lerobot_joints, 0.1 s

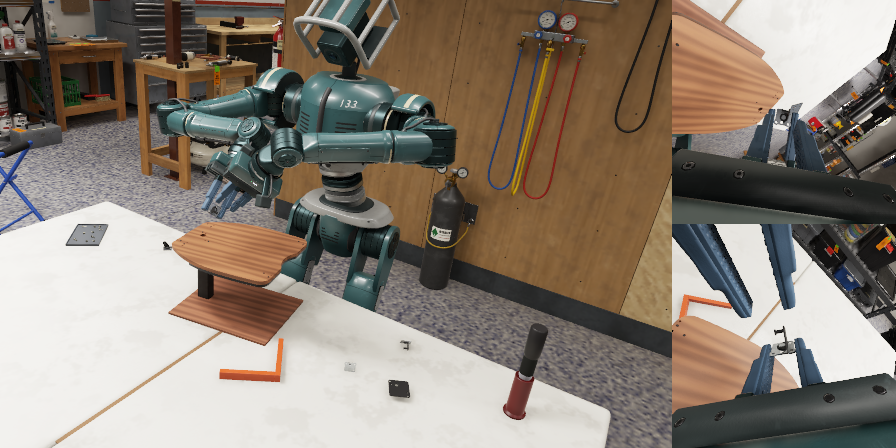R joints 81 26 -83 114 -140 91 29, 513 -40 317, 70 4 -71, 60 -58 56, 27. L joints 101 32 -101 85 -49 53 75, 526 15 357, 2 -68 -73, 57 -59 57, 26. Torso joints 462. Base. Camera 1336 731 808, -80 -44 -41, -52 85 10
{"right_j1.pos": 81.2, "right_j2.pos": 25.5, "right_j3.pos": -82.9, "right_j4.pos": 114.1, "right_j5.pos": -140.4, "right_j6.pos": 90.8, "right_j7.pos": 29.2, "right_grip.pos": 24, "left_j1.pos": 101.3, "left_j2.pos": 32.1, "left_j3.pos": -101.1, "left_j4.pos": 84.5, "left_j5.pos": -49.0, "left_j6.pos": 53.5, "left_j7.pos": 74.8, "left_grip.pos": 24, "t1.pos": 461.8, "forward.pos": 0.0, "left.pos": 0.0, "turn_left.pos": 0.0}

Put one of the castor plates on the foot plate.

{"right_j1.pos": 81.2, "right_j2.pos": 25.5, "right_j3.pos": -82.9, "right_j4.pos": 114.1, "right_j5.pos": -140.4, "right_j6.pos": 90.8, "right_j7.pos": 29.2, "right_grip.pos": 15, "left_j1.pos": 100.7, "left_j2.pos": 31.1, "left_j3.pos": -101.3, "left_j4.pos": 84.1, "left_j5.pos": -49.4, "left_j6.pos": 52.6, "left_j7.pos": 75.1, "left_grip.pos": 24, "t1.pos": 461.8, "forward.pos": 0.0, "left.pos": 0.0, "turn_left.pos": 0.0}
